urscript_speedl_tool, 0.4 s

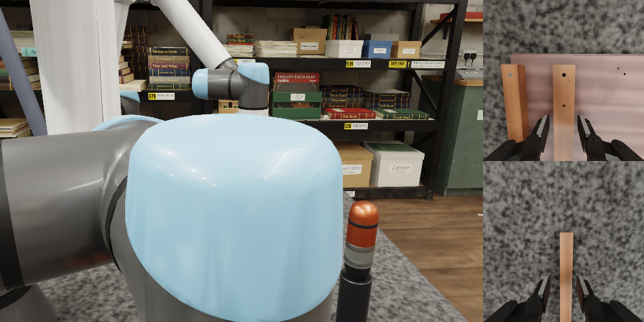R -2 326 130, -1 100 1, -86 0 -51, 39. L 31 344 946, 0 100 -1, 13 -1 -99, 42. Camera 379, 0 30 95, 100 -1 0

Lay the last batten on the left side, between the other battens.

speedl(in_tool([0.006, 0.007, 0.047, 0.00, -0.01, 0.00]), a=5) # right
rq_move(139) # right
speedl(in_tool([0.000, 0.001, 0.000, 0.00, 0.00, 0.00]), a=5) # left
rq_move(131) # left
